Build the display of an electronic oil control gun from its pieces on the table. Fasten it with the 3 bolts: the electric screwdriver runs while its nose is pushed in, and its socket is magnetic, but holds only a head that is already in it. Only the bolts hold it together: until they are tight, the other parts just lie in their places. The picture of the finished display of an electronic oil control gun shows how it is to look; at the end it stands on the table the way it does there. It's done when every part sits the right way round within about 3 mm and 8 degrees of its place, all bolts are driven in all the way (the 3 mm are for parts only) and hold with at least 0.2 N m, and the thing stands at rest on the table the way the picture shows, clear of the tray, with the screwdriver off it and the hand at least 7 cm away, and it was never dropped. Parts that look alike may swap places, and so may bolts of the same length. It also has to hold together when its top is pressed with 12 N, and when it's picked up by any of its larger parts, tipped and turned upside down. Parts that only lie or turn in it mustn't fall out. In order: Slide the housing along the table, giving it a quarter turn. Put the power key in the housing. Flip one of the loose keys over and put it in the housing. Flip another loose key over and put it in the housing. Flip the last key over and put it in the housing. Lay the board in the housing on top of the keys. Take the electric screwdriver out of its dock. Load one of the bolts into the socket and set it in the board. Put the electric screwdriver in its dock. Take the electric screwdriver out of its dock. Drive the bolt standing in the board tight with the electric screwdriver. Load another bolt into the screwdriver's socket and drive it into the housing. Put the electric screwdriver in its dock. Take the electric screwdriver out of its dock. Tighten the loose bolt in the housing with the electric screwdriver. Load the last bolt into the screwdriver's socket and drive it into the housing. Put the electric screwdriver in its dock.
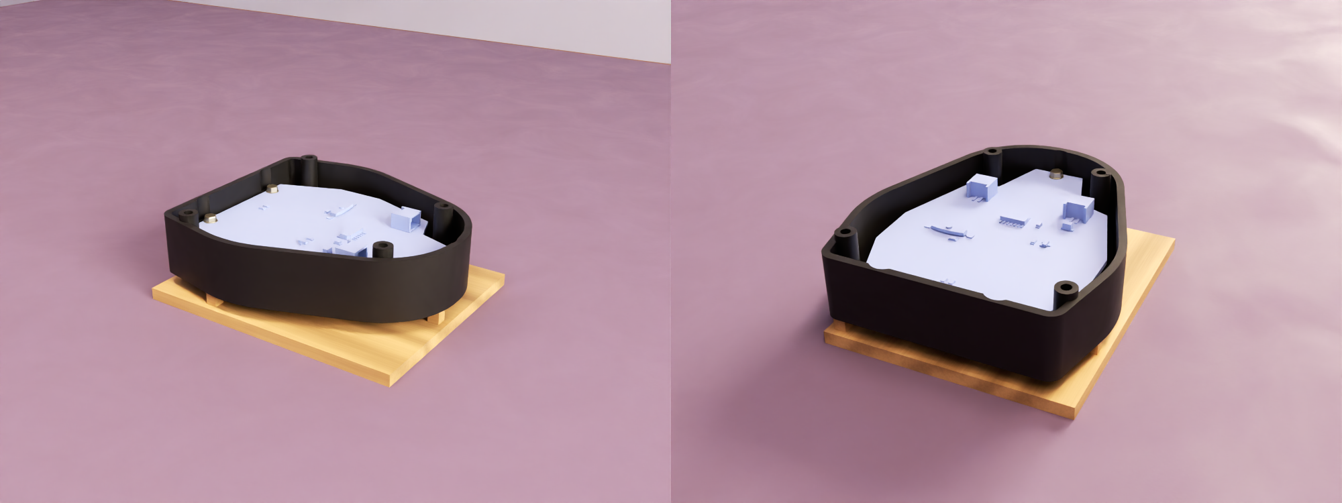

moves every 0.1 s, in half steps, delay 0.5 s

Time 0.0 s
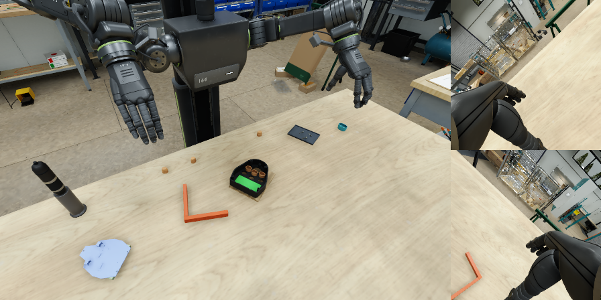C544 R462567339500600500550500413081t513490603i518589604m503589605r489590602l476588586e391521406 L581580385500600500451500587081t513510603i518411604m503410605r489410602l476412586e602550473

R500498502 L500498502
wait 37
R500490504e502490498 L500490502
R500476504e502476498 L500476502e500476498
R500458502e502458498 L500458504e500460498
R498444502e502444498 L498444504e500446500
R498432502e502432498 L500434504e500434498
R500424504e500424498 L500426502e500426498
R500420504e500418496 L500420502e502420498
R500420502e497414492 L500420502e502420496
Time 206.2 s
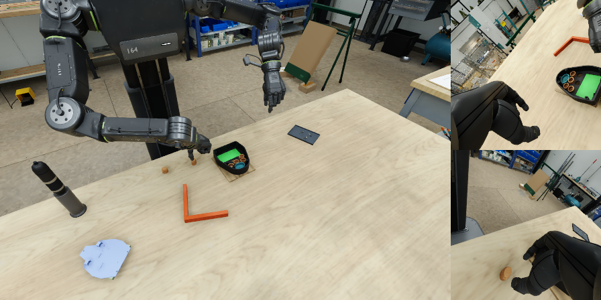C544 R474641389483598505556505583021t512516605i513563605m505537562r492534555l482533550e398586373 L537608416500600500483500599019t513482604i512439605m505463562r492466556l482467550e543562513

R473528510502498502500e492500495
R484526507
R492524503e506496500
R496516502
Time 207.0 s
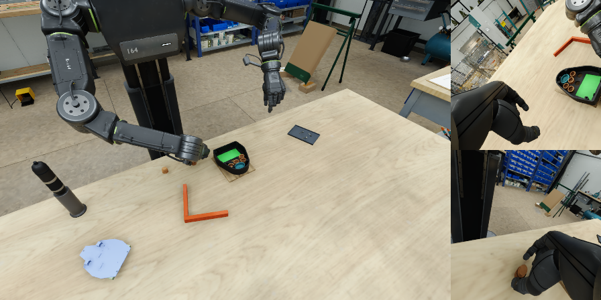C544 R469649391474596513541499591021t512516605i513563605m505537562r492534555l482533550e405583372 L536608416500600500483500599019t513482604i512439605m505463562r492466556l482467550e543562513

Rt500510500i500490500
Rt500505499i500495499m500500499r500500499
Rt501507498i501494498m500500497r500500498l500500498
Rt501506499i501495499r500500497
Rm500500497l500500498
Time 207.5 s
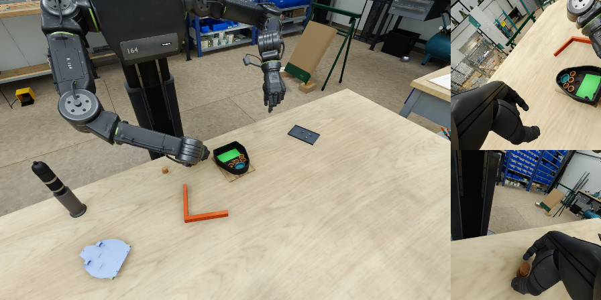C544 R469650391474596512541499591019t513517605i513562605m505537562r492534555l482533550e405582372 L536608416500600500483500599019t513482604i512439605m505463562r492466556l482467550e543562513

Rm500500497r500500498l500500498
Rt500504499i500495499r500500498
Rt500503499i500497499m500500498l500501498
Rr499501498
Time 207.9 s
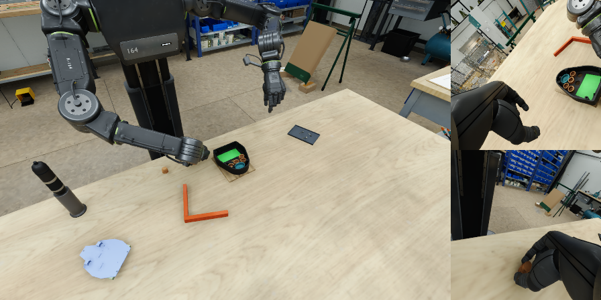C544 R469650391474596512541499591007t513525604i513553604m506537560r492534554l482533549e405582372 L537608416500600500483500599019t513482604i512439605m505463562r492466556l482467550e543562513

Ri500498500
Ri500499500
Rt500501500
Ri500499500
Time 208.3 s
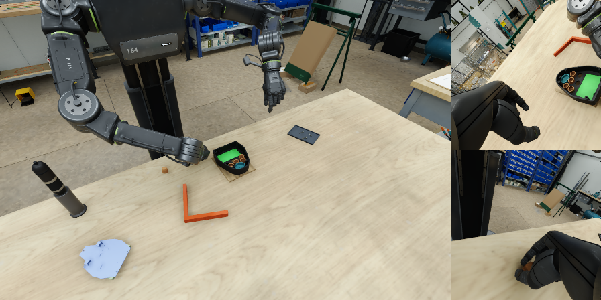C544 R469650391474596512541499591001t513529604i514550604m506537557r492534552l482533547e405582372 L537608416500600500483500599019t513482604i512439605m505463562r492466556l482467550e543562513

Rt500499500i500501500
Rt499492501i499508501m500500502r500500502l501499502
Rt499486501i499514501m500498504l501499503
Rt499487501i499513501m500500506r500499505l500499503
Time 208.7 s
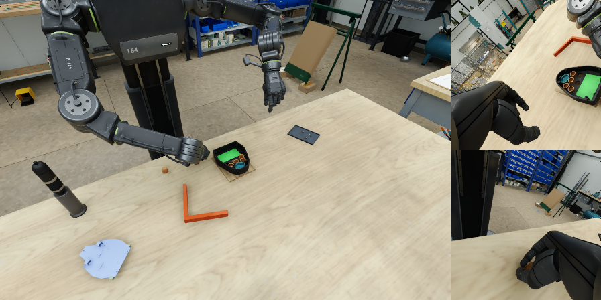C544 R469650391474596512541499591000t513531603i514548604m506537556r491535550l482534545e405582372 L537608416500600500483500599019t513482604i512439605m505463562r492466556l482467550e543562513

Rt500491501l500499502
hold
Rl500500501
hold
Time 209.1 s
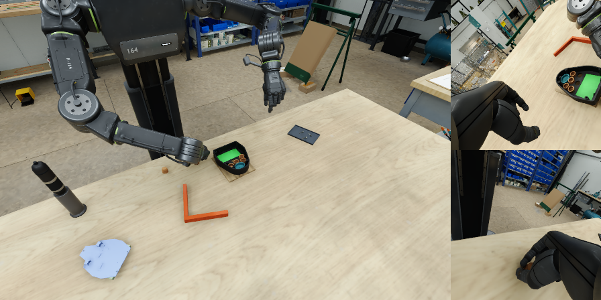C544 R469650391474596512541499591004t513527603i513552605m506536557r491534551l482533546e405582372 L537608416500600500483500599019t513482604i512439605m505463562r492466556l482467550e543562513

R498492500
R500482500e503486492
R512470495e515474489
R525464490e531464490
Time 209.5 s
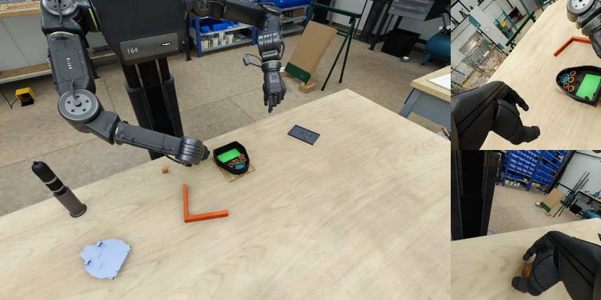C544 R469650391474596512541499591021t513516605i513562605m506537562r491533555l482532549e405582372 L537608416500600500483500599019t513482604i512439605m505463562r492466556l482467550e543562513

R533464486e540462495
R531470486e540464497
R521480489
hold
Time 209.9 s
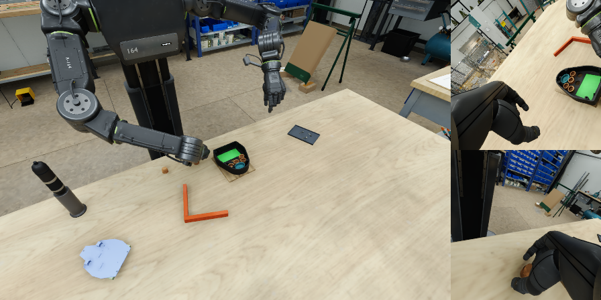C544 R469648391474596512541500591021t513516605i513562605m506537562r491533555l482532550e406580371 L536608416500600500483500599019t513482604i512439605m505463562r492466556l482467550e543562513

hold
hold
hold
hold
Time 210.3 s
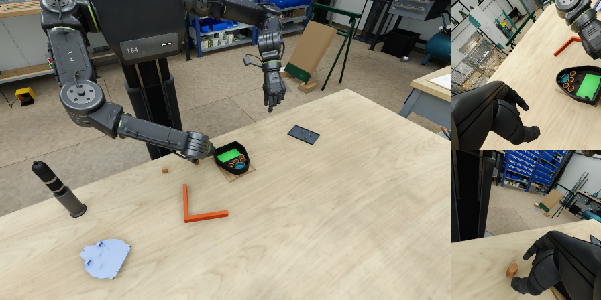C544 R475643388473596512541499591021t513516605i513562605m506537562r491533555l482532550e412574370 L537608416500600500483500599019t513482604i512439605m505463562r492466556l482467550e543562513

hold
hold
hold
hold
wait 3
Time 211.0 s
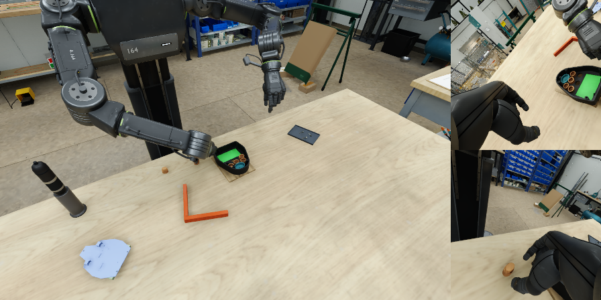C544 R476642388474596512541500591021t513516605i513562605m506537562r491533555l482532550e412574370 L537608416500600500483500599019t513482604i512439605m505463562r492466556l482467550e543562513

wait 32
R496498502498500498500
R494494504493506488500
R490492505485510479500
R486488505480514471500
R484488507478514469500e428484471
R483488509480516467500
R485490509480516467500
R485490509480516467500
R485490509478514467500
